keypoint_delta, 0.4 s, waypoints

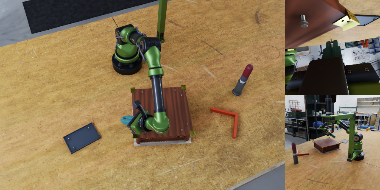R -67 984 567, -66 61 43, -55 -1 -83, 6. Camera 1097, 1 81 58, 100 -1 0

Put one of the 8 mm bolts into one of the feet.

R619498530435448444454448448
